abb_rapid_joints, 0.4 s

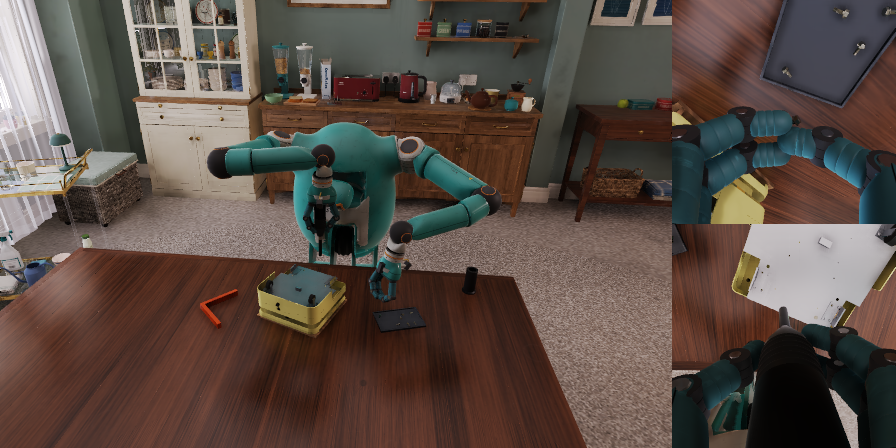R joints 99 44 -65 120 -78 96 2, 326 -48 275, -1 -4 -100, 8 -100 3, 23, tips 0 -20 146, 12 20 146, -12 19 147. L joints 66 61 -69 115 -105 67 102, 414 145 79, 9 -23 -97, 83 56 -6, 0, tips 0 5 129, 12 -3 130, -12 -3 130. Torso joints 480. Base. Camera 1551 108 922, -89 -8 -46, -9 100 1
T_ROB_R: MoveAbsJ [98.7,44.5,-65.2,119.5,-78.0,96.5,2.1], vmax, fine, tool0;
T_ROB_R: g_MoveTo 22.6;
T_ROB_R: Set_thumb [0.0,-19.8,145.6];
T_ROB_R: Set_index [11.5,20.4,146.4];
T_ROB_R: Set_middle [-11.5,19.5,146.6];
T_ROB_L: MoveAbsJ [66.3,60.8,-69.4,114.7,-105.3,66.9,102.3], vmax, fine, tool0;
T_ROB_L: g_MoveTo 0.0;
T_ROB_L: Set_thumb [0.0,4.7,129.0];
T_ROB_L: Set_index [11.5,-3.4,130.3];
T_ROB_L: Set_middle [-11.5,-2.5,129.7];
Set_torso [480.1];
Set_base [0.0,0.0,0.0];

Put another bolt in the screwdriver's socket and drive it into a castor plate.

T_ROB_R: MoveAbsJ [100.4,39.5,-65.9,117.0,-78.4,96.2,4.7], vmax, fine, tool0;
T_ROB_R: g_MoveTo 7.7;
T_ROB_R: Set_thumb [0.0,11.1,130.3];
T_ROB_R: Set_index [11.5,-5.6,134.4];
T_ROB_R: Set_middle [-11.5,-6.4,135.5];
T_ROB_L: MoveAbsJ [62.3,65.9,-68.7,119.4,-106.2,51.7,75.1], vmax, fine, tool0;
T_ROB_L: Set_thumb [0.0,-0.3,125.9];
T_ROB_L: Set_index [11.5,1.4,127.1];
T_ROB_L: Set_middle [-11.5,0.6,127.8];
Set_base [-0.1,0.1,0.0];
